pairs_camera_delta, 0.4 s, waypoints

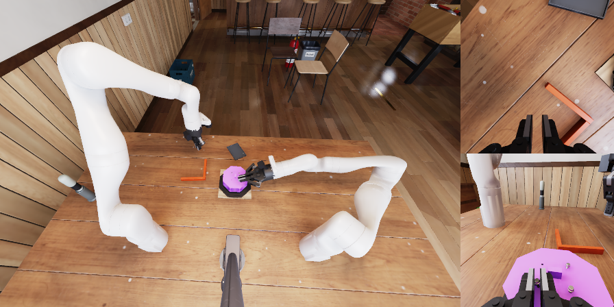R 63 120 825, -96 25 13, -12 -79 60, 6. L -171 -43 901, 0 62 78, 65 59 -47, 11. Camera 819, 0 -62 -79

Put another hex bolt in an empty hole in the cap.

R: position x=+0 y=+0 z=+0 rotation rx=-0.3 ry=+0.2 rz=-0.1 grip=-6 | L: position x=+38 y=+1 z=+14 rotation rx=+0.1 ry=-15.4 rz=-19.6
